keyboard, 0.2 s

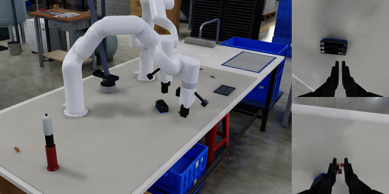R 211 713 1399, -4 99 11, -49 7 -87, 18. L 118 675 1604, 0 100 -2, -38 1 92, 7. Camera 788, 1 41 91, 100 -2 0

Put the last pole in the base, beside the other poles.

R> a21 r12 w11 i6 e4 j7 x18 L> a7 r14 s9 k1 q11 j2
